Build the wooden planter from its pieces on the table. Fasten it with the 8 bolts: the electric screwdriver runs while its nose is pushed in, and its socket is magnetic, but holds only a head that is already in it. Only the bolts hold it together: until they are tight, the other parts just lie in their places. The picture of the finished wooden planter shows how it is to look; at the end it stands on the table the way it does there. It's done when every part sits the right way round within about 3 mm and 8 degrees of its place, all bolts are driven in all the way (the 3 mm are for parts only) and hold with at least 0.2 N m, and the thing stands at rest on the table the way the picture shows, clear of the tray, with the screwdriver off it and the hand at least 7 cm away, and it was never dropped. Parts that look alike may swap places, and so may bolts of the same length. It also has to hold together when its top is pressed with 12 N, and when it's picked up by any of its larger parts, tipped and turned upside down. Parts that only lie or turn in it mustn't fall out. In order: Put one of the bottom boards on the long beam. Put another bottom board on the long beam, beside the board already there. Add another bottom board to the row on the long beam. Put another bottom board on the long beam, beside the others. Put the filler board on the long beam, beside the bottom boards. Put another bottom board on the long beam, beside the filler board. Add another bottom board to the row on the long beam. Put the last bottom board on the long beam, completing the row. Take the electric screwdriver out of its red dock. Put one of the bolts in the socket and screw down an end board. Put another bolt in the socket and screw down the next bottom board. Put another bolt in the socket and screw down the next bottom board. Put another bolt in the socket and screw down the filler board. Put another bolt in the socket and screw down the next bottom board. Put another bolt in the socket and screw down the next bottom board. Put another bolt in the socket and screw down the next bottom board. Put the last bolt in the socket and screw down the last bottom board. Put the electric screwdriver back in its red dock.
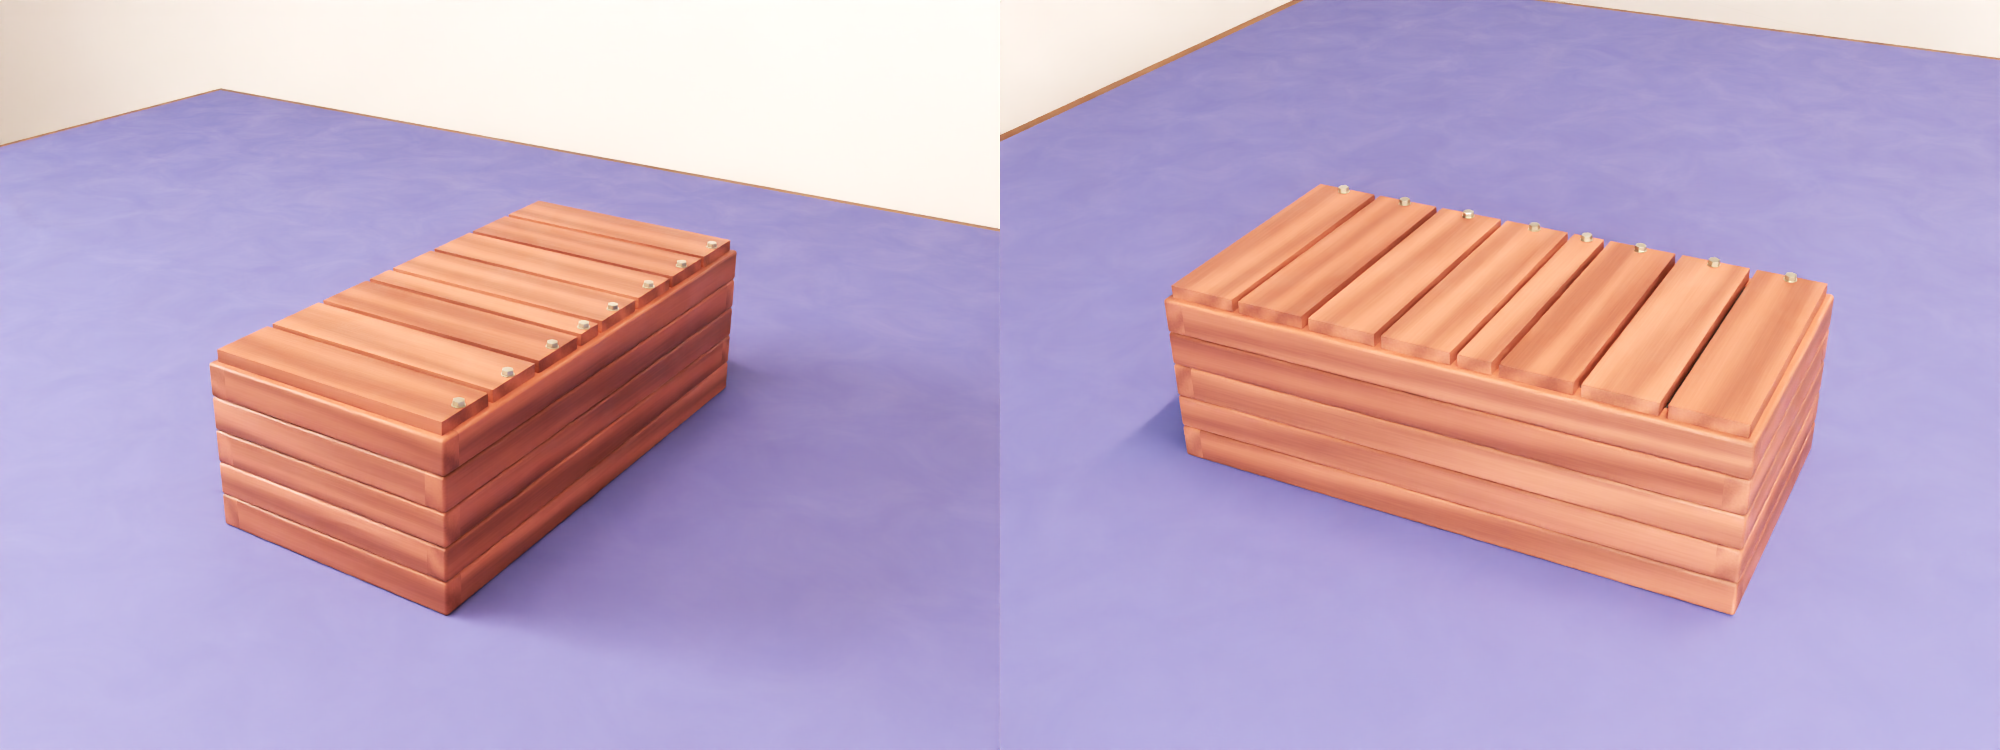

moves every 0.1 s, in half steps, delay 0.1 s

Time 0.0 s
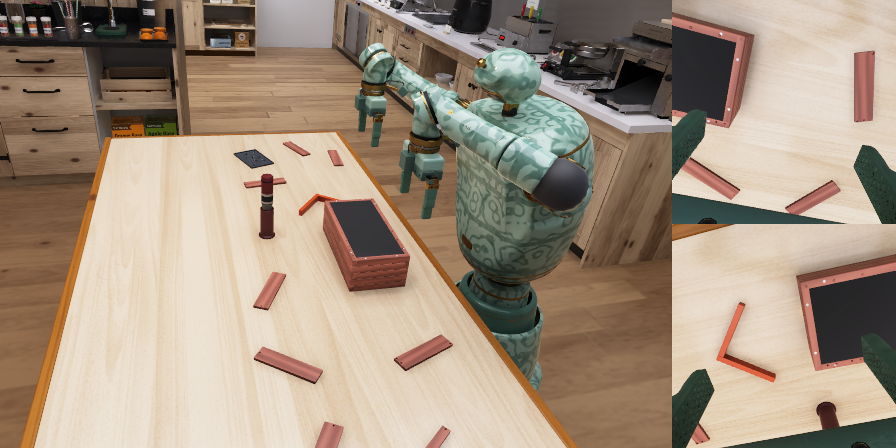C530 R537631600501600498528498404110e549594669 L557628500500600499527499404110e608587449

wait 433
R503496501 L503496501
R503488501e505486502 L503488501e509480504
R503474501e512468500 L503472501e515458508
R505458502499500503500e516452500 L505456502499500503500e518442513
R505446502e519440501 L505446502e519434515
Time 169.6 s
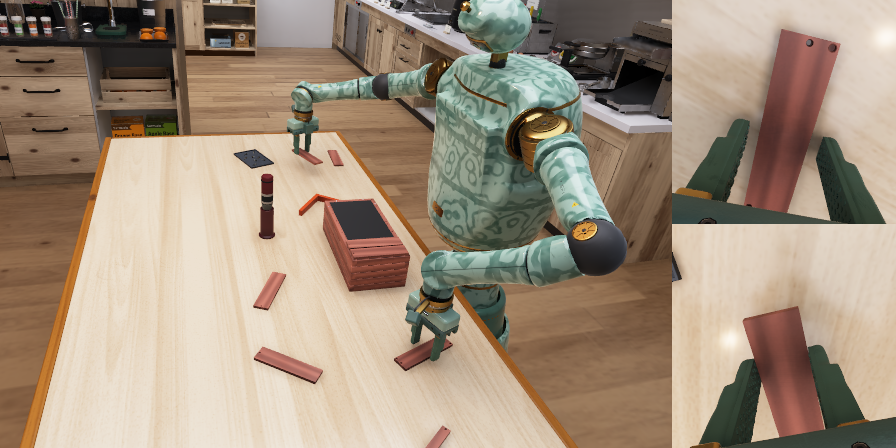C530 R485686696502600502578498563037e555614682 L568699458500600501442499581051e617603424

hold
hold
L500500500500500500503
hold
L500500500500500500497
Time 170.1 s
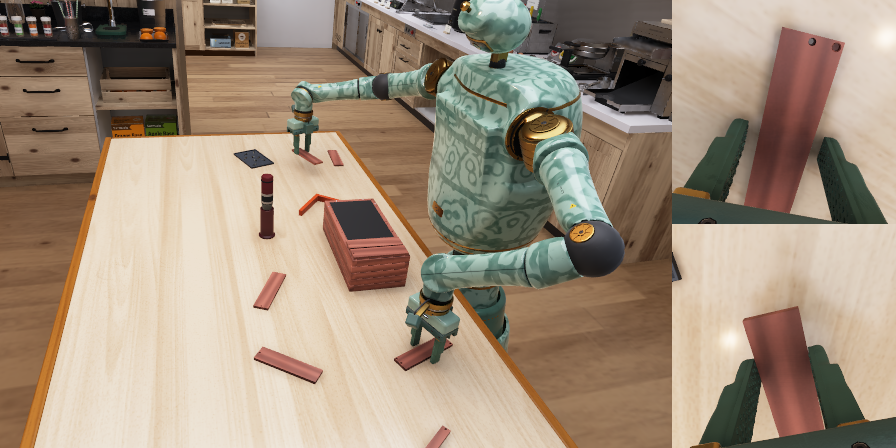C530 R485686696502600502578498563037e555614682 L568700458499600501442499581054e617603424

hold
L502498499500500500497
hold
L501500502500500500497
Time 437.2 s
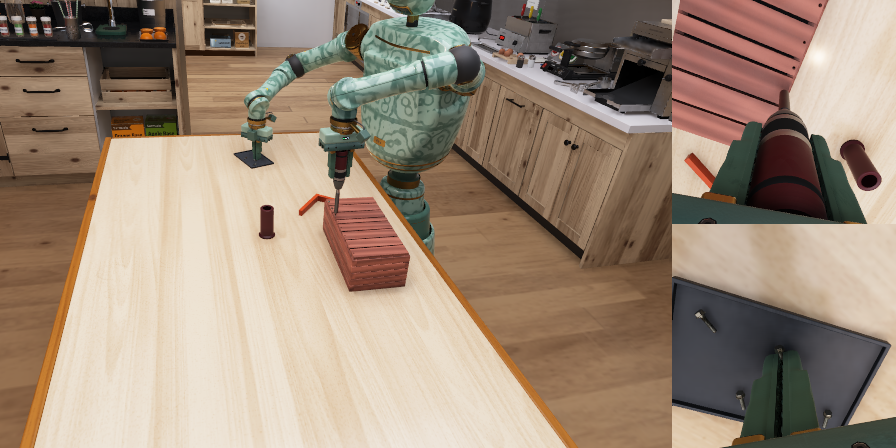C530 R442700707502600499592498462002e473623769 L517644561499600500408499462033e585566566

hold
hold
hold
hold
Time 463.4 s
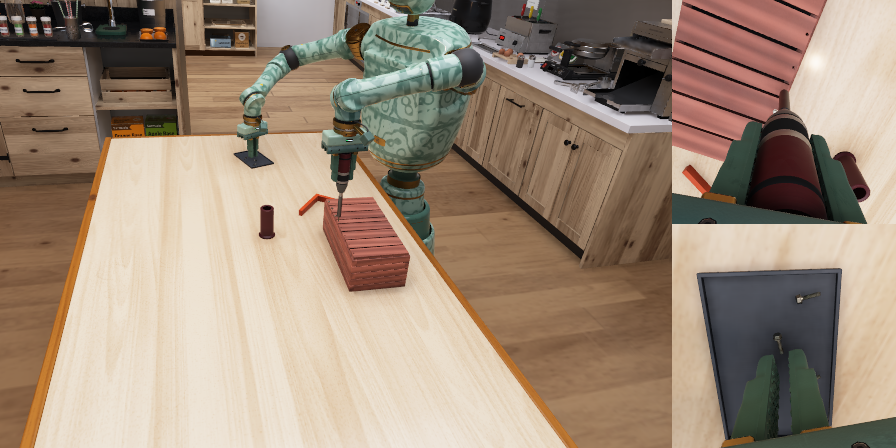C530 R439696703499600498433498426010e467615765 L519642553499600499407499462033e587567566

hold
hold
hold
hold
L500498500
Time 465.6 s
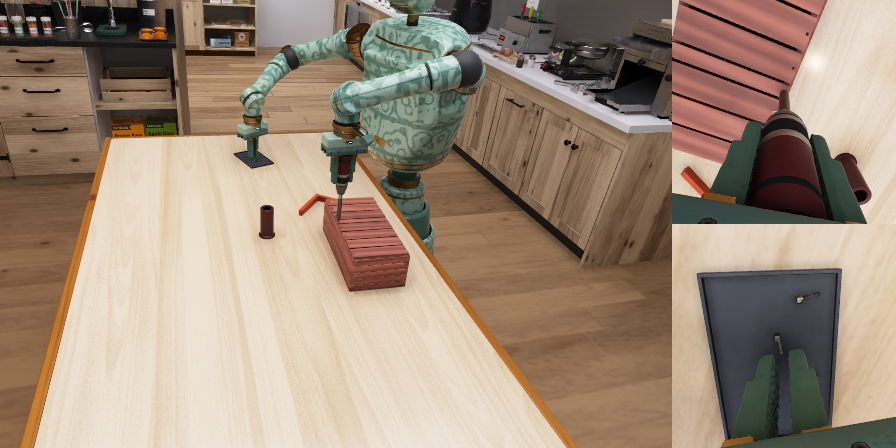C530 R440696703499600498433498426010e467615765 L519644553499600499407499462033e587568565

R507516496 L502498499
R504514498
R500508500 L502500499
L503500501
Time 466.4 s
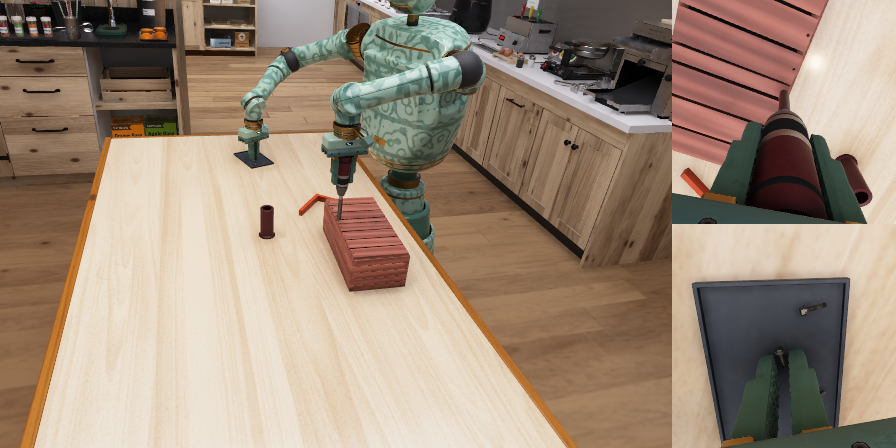C530 R440700703499600498433498425010e468617764 L519644553499600499407499462033e587568565

L499498503
L498498501
hold
L500498500
L500500500
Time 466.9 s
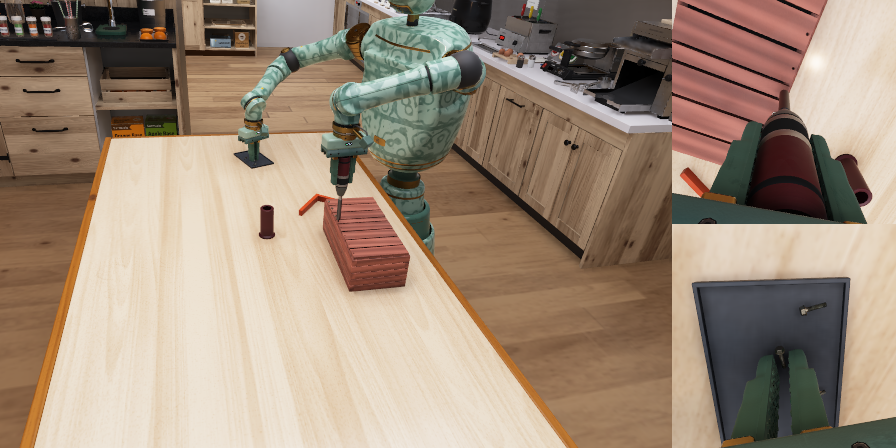C530 R440700703499600498433498425010e468617764 L519645553499600499407499462033e587568565

L502500499
hold
L503500501
L501504502
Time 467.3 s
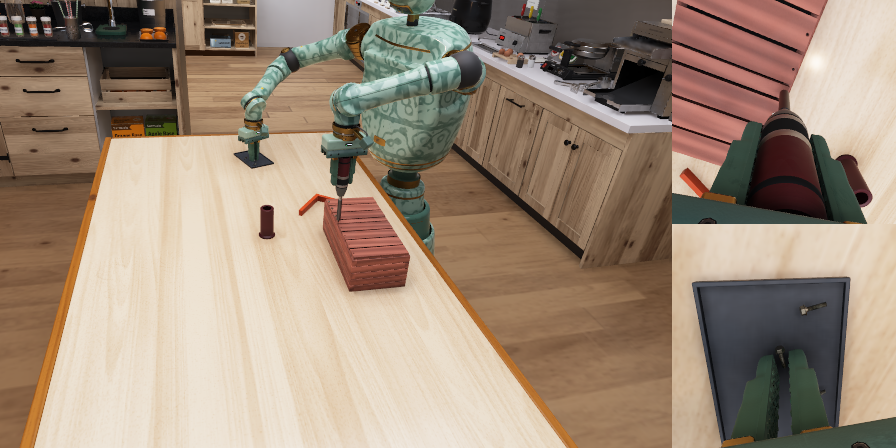C530 R440700703499600498433498425010e468617764 L519645553499600499407499462033e587569565

L500508500
L500510500
hold
hold
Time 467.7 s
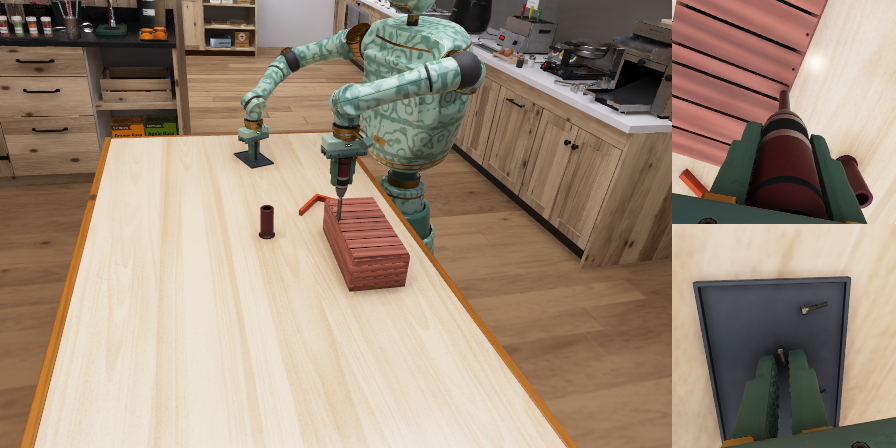C530 R441700703499600498433498425010e468617764 L519645553499600499407499462033e586569565

hold
L501508502
hold
hold
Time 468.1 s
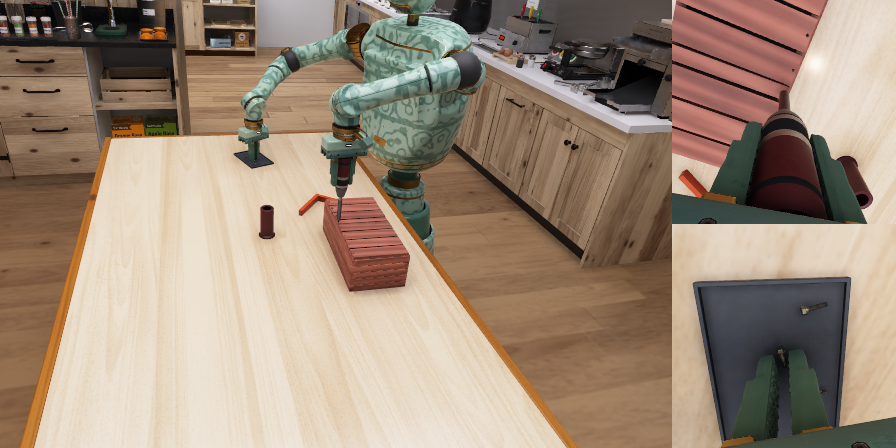C530 R441700703499600498433498425010e468617764 L519646553499600499407499462033e586569565

hold
hold
hold
hold
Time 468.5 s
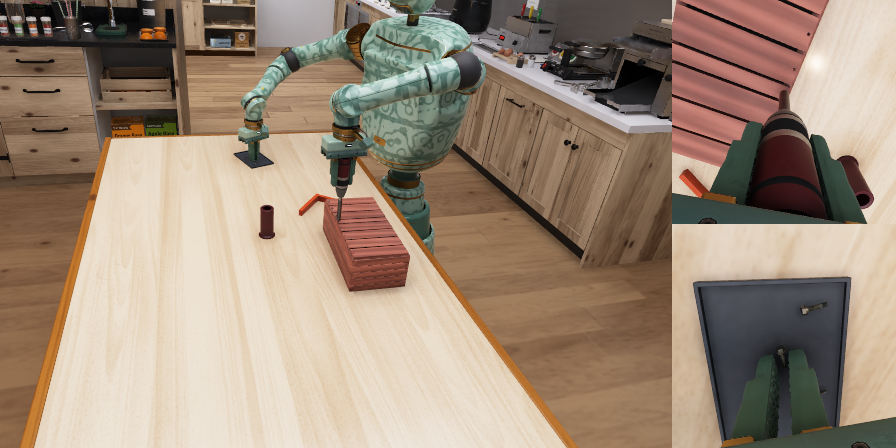C530 R441700703499600498433498425010e468617764 L519646553499600499407499462033e586569565

R500498500500502500497
hold
R500500500
R500500500501500502497
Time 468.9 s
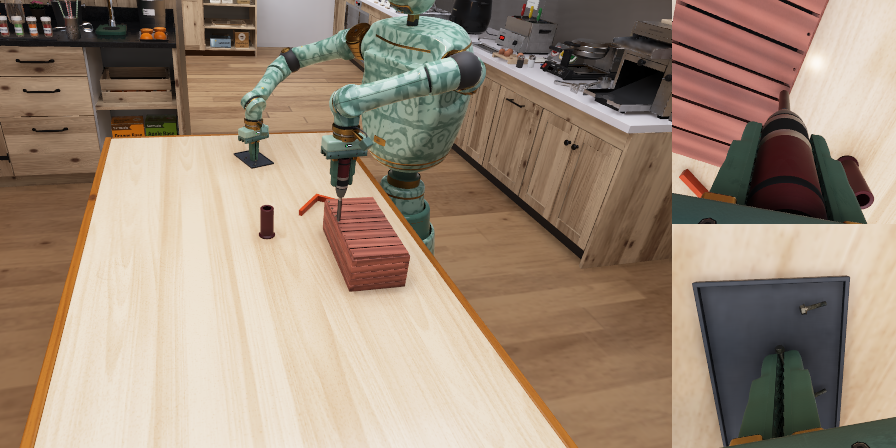C530 R441699703499600498433498426003e468617764 L519646553499600499407499462033e586569565

hold
hold
hold
hold
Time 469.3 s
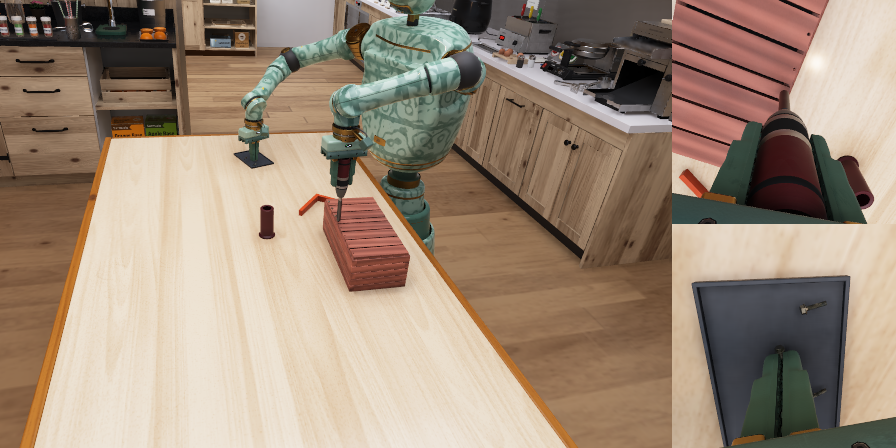C530 R440700703498600498433497426002e468617764 L519646553499600499407499462033e586569565

R500500500500500500507
hold
hold
hold
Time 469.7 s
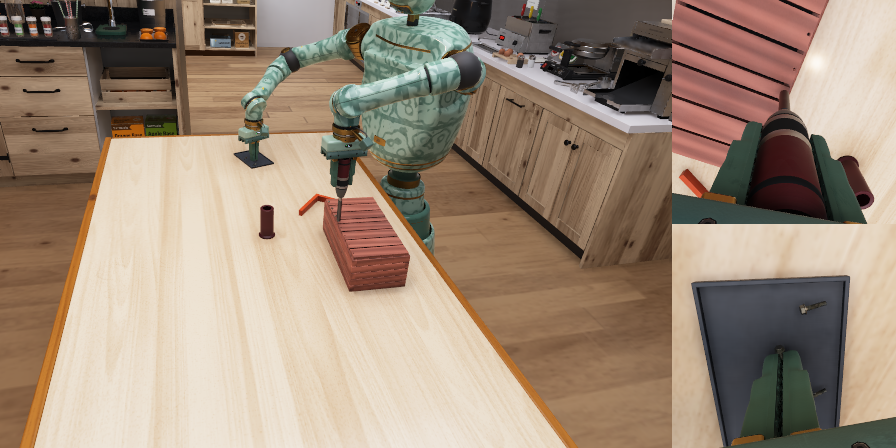C530 R440700703498600498433497426002e468617764 L519646553499600499407499462033e586569565

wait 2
R500498500500500500507
R503484496
R504464491
R516458471495500496500
R532462446488502491500
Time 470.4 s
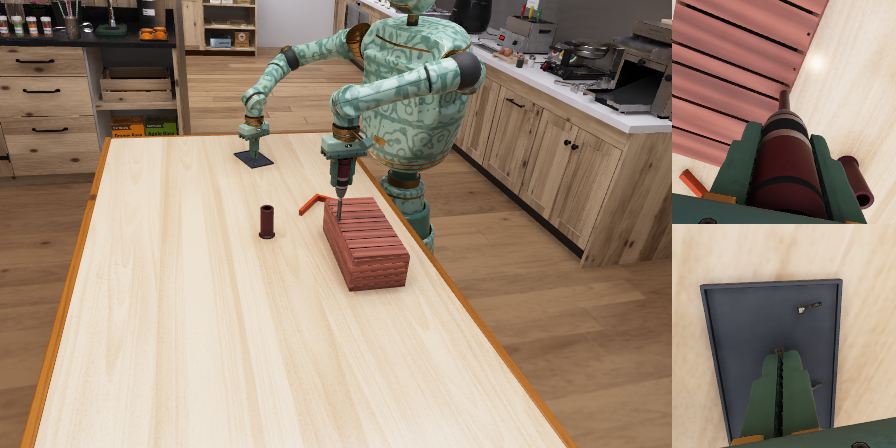C530 R441695701498600498433497426002e467616764 L519646553499600499407499462033e586569565

R547472424474504482500
R555480409461508474500
R559484404452510467500 L502506499
R559482399450510463500
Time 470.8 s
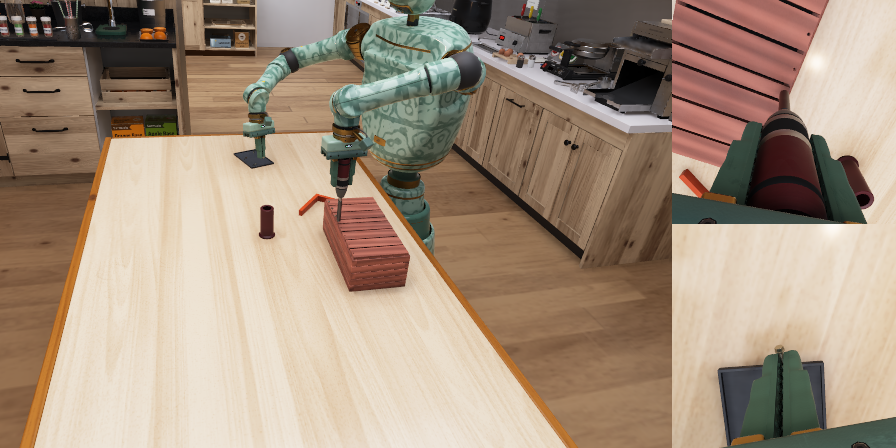C530 R451689684512597477429492430002e467617762 L519646553499600499407499462033e586569565

R558480402450508463500
R557480405450508463500
R556478406449510462500 L500508500
R555478404451508461500
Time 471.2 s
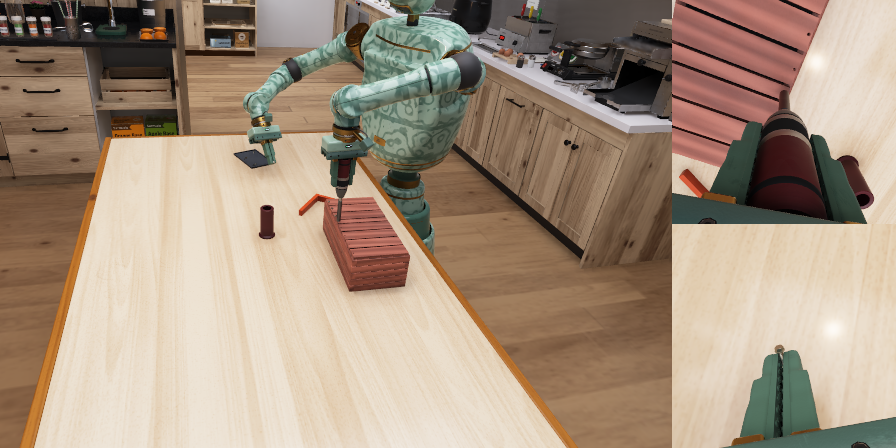C530 R465684661535572441421489439002e471629758 L519646553499600499407499462033e586569565

R557478403451508461500
R556476406453508460500
R555476409453506460500
R553474410453504460500
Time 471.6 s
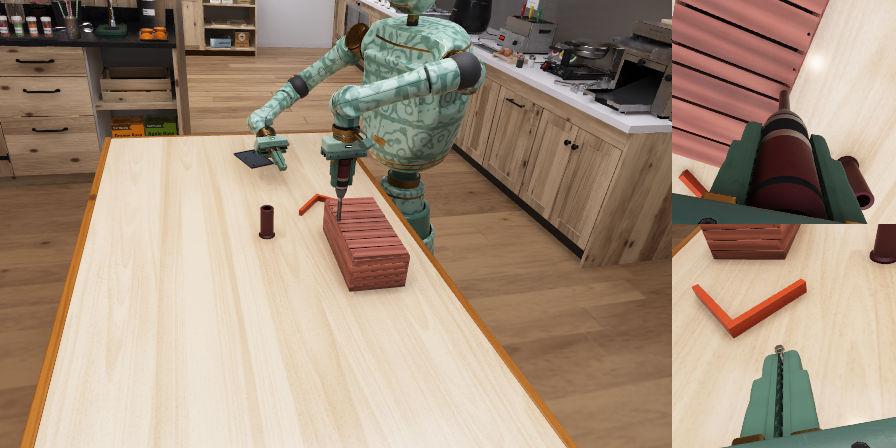C530 R475679643547541422416492446002e477639751 L519646553499600499407499462033e586569565

R551476413457504462500 L502508499
R550478420464504467500
R541484437477502478500
R528490455488502491500 L500506500
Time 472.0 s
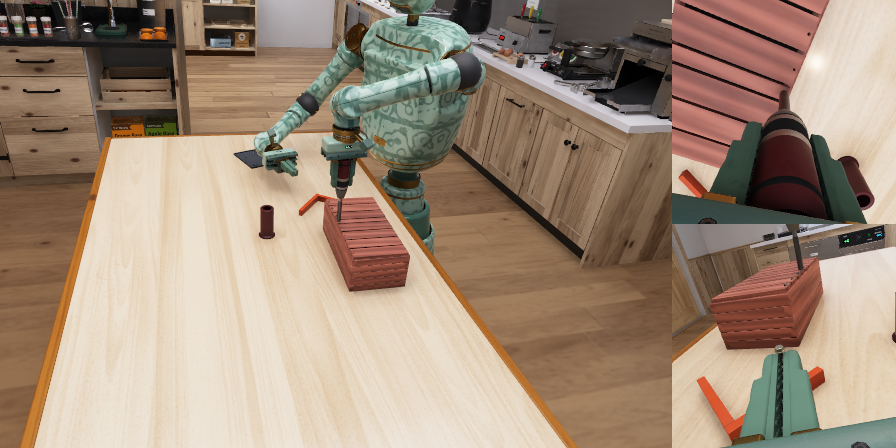C530 R487674625552503414414499448002e489653733 L519646553499600499407499462033e586569565

R514494476
R507498492499500498500
R502500499
R500500500500500500500 L500508500
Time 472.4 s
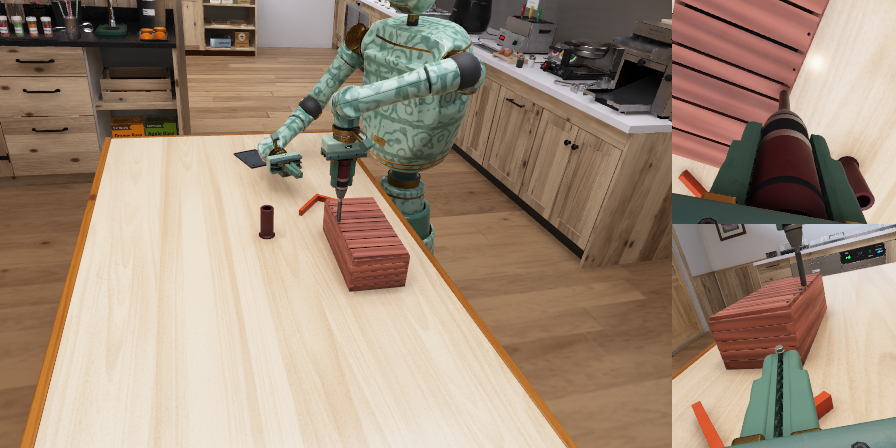C530 R489673622551500414414499449002e490653730 L519647553499600499407499462033e586569565

hold
hold
hold
hold
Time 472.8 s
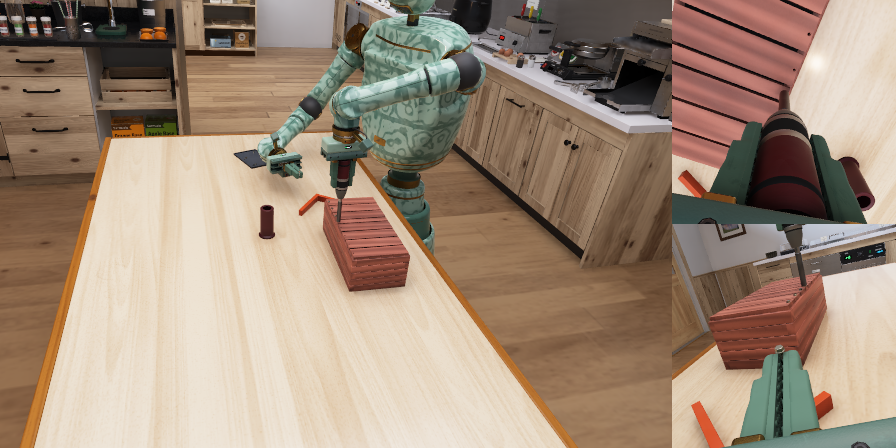C530 R488673622551500414414499449002e490653730 L519647553499600499407499462033e586570565

hold
hold
L500508500
hold
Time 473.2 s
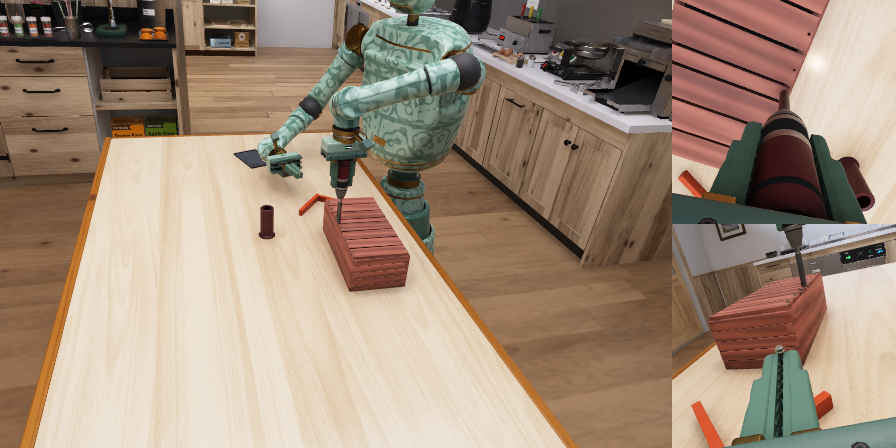C530 R488673622551500414414499449002e490653730 L519647553499600499407499462033e586570565

hold
hold
hold
hold
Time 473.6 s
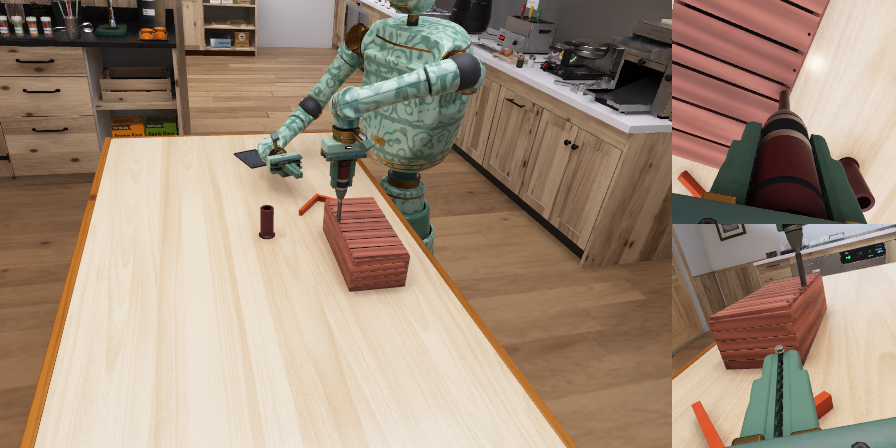C530 R488673622551500414414499449002e490653730 L519647553499600499407499462033e586570565

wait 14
L502504499
L502492499
L501478502
L496464509
L490448524498504501500
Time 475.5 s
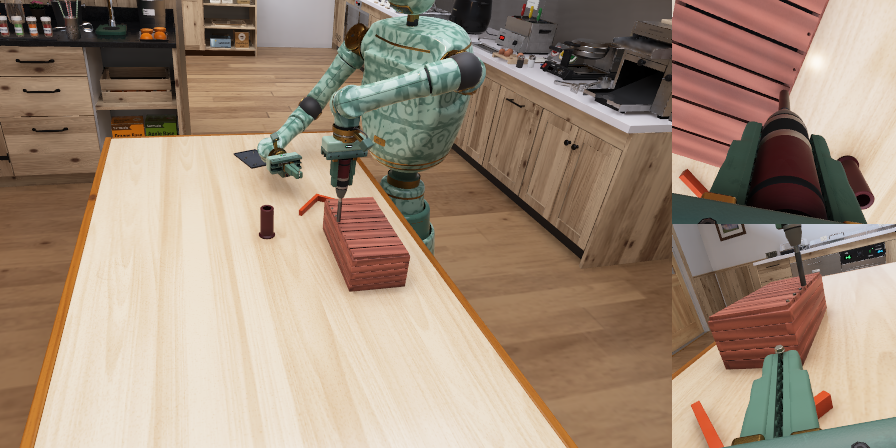C530 R488673621551500414414499449002e490654730 L519646553499600500407499462033e587569565

L479448550500518500500
L471454573500534500500
L466456587500550500500
L466458592500558500500
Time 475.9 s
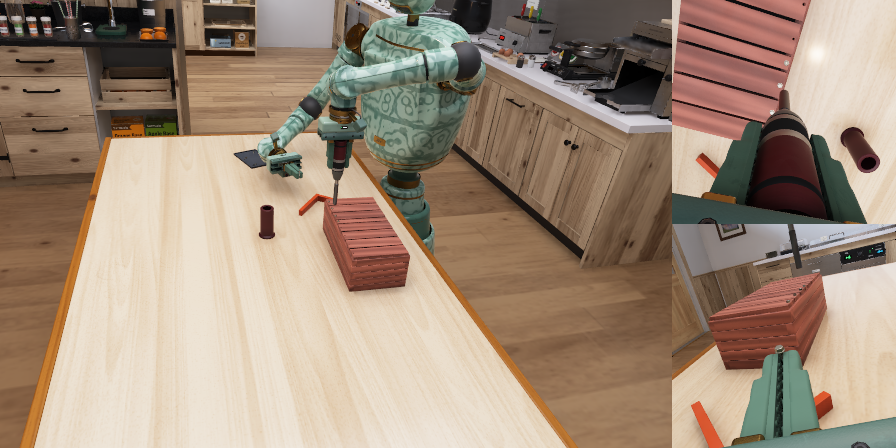C530 R488673622551500414414499449002e490653730 L515636563498600499403498475033e585563568

L463464595502562499500
L463472595502562499500
L461482596500562500500
L461488599500562500500
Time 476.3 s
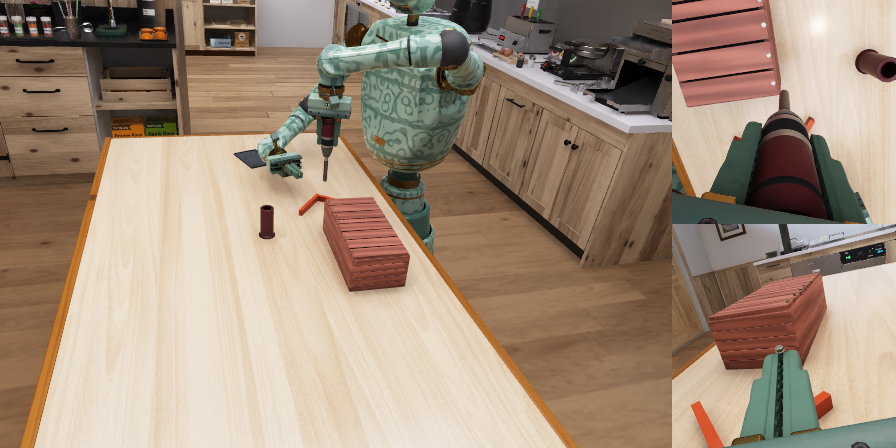C530 R488673622551500414414499449002e490653730 L507629582499600500402499518033e577558573

L462498601501562502500
L461508599501562502500
L460516594500560500500
L460522594500558500500
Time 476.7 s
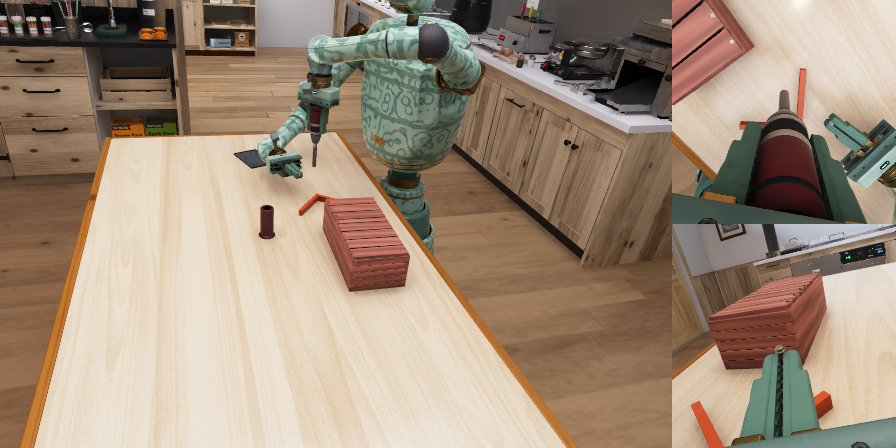C530 R488673622551500414414499449002e490653730 L498629605499600500424499565033e562558583

L465528585501544502500
L470534571501530502500
L481536545
L492534523501504502500
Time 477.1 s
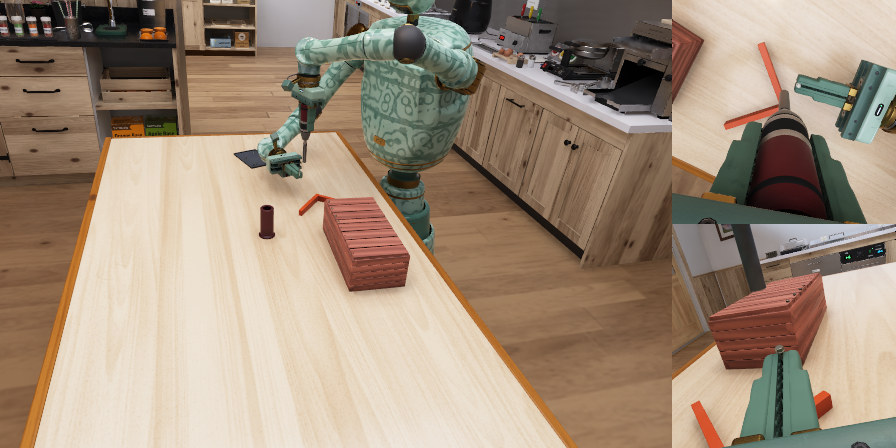C530 R488673622551500414414499449002e490653730 L491635620499600501445499584033e553561589

L499520507
L501506502500500500500
hold
hold
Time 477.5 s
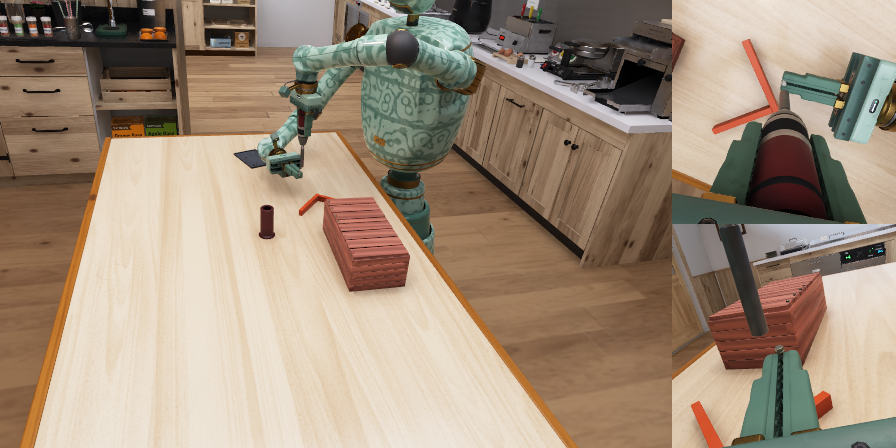C530 R488673621551500414414499449002e490653730 L490640623499600501447498585033e550564590

hold
L502496499
hold
hold
hold
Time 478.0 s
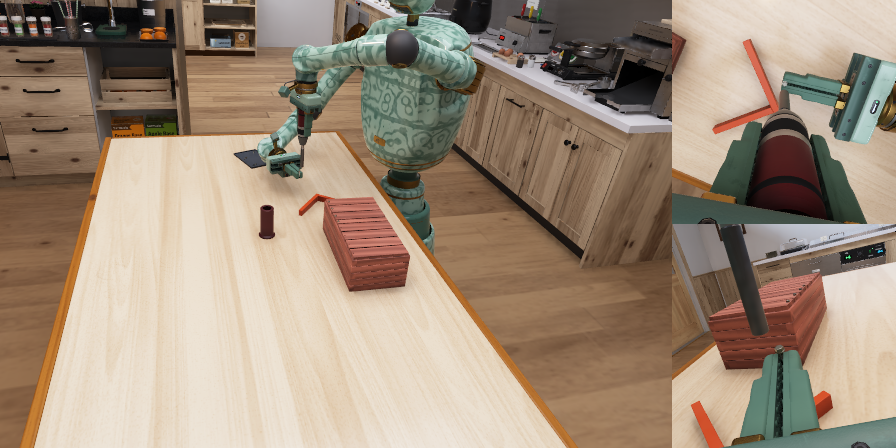C530 R488673622551500414414499449002e490653730 L490640623499600501447499585033e550564590

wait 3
L500500500
L495508496
L491516491
L492518493
R500498500 L496516497
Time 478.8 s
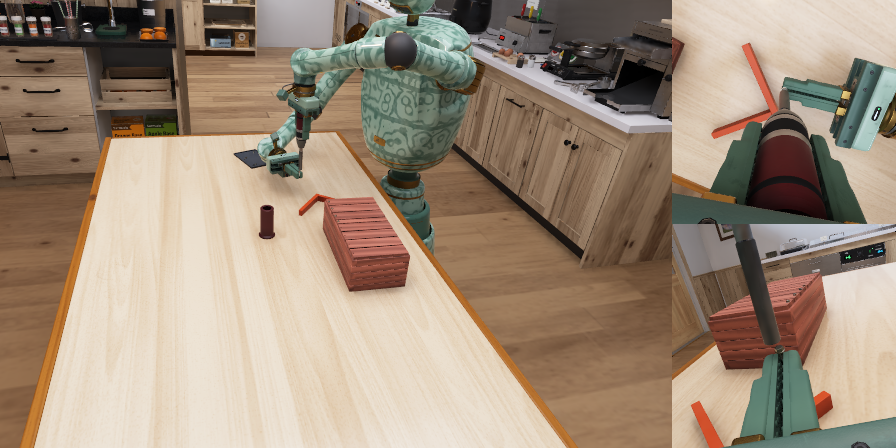C530 R488673622551500414414499449002e490653730 L488642622499600501447499585033e550566591

L500510500
L502508499
L502508499
L502508499
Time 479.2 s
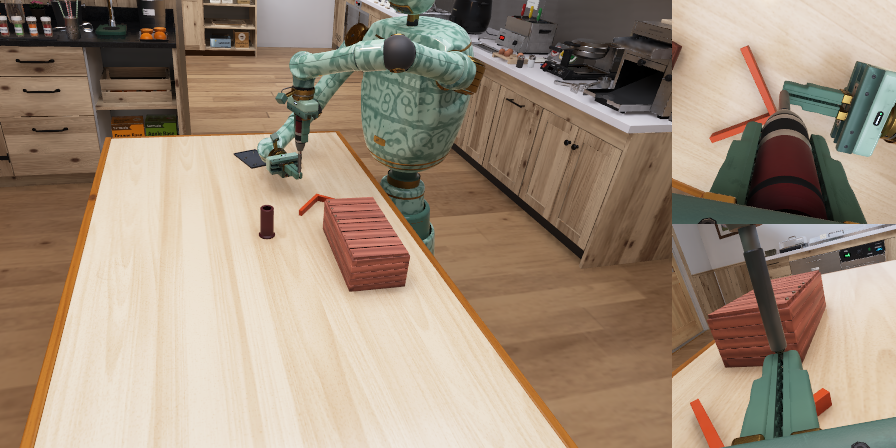C530 R488674622551501414414499449002e490653730 L488644622499600501447499585033e549567591

L503506501
L504504503
L502504504
hold
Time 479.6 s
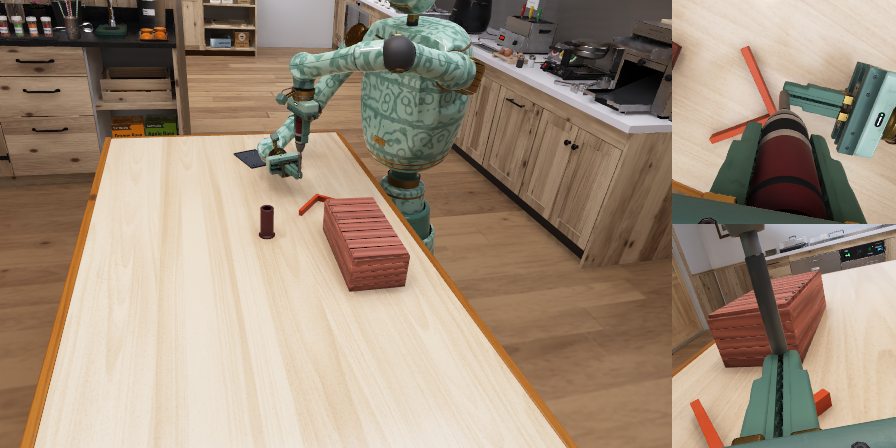C530 R488674622551501414414499449002e490653730 L488645622499600501447499584033e549567591

L499504503
L499504503
L500506500
hold
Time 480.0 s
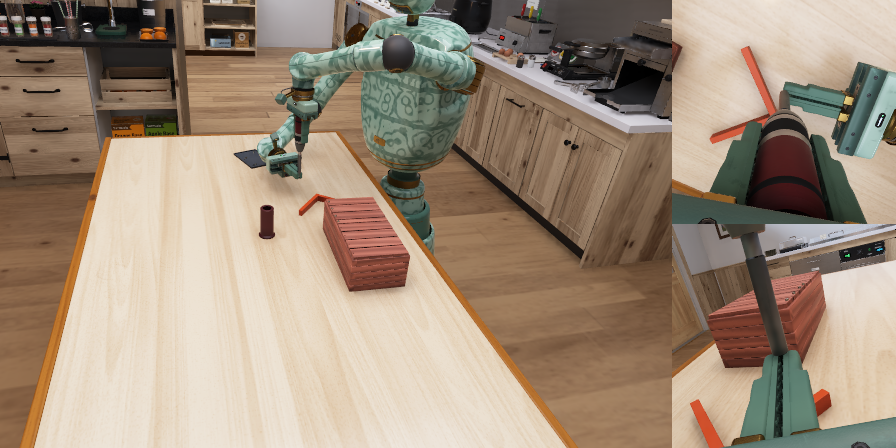C530 R488674622551501414414499449002e490653730 L488645622500600500447500585033e549567591

hold
L502504499
L503506501
R503496501497500499507
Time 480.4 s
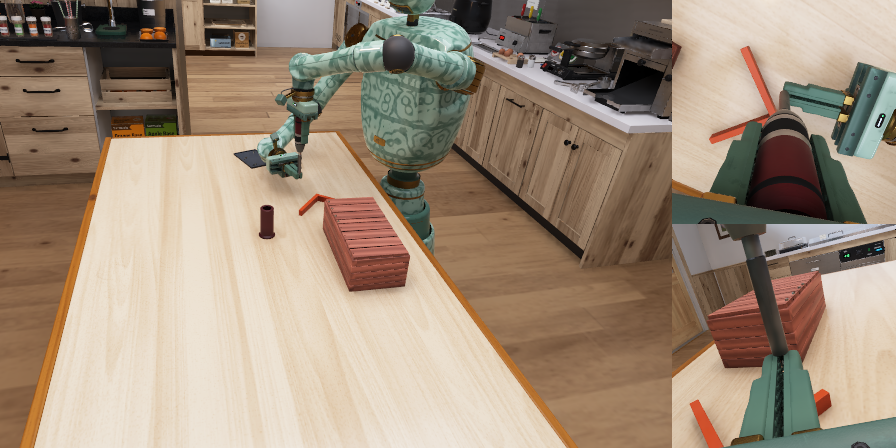C530 R488674622551501414414499449003e490653730 L488645622500600501446499584033e549568591

hold
R503494501
hold
hold
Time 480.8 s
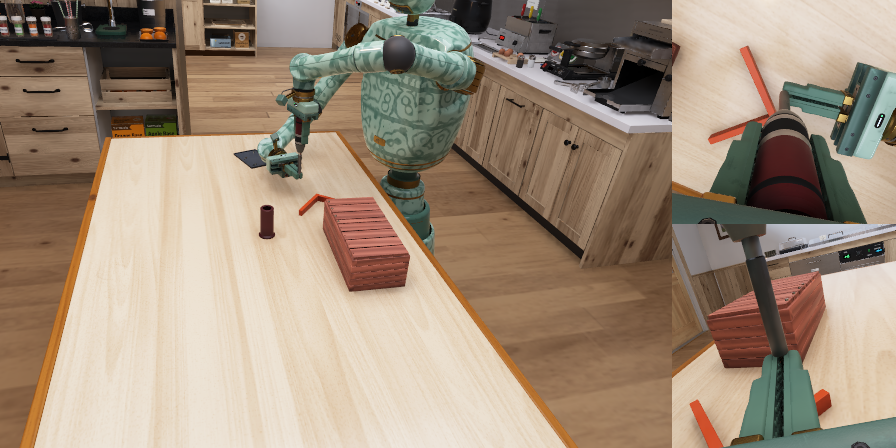C530 R488674622551500414414499449003e490653730 L488645622499600501446499584033e549568590

L501500502
L501496502
R500496500500498500500
hold
